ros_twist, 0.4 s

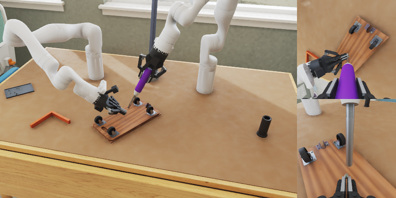R 435 -49 62, -26 72 -64, 94 34 0, 2. L 398 61 247, 16 -44 -88, 4 89 -44, 36. Camera 1430 303 868, -80 -18 -57, -22 98 0

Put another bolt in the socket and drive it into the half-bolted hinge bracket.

right_twist: {linear: {x: 0.006, y: -0.030, z: 0.022}, angular: {x: -0.01, y: 0.01, z: -0.01}}
right_gripper: {position: 0.000}
left_twist: {linear: {x: 0.017, y: 0.028, z: 0.024}, angular: {x: 0.21, y: 0.07, z: 0.00}}
left_gripper: {position: 0.027}
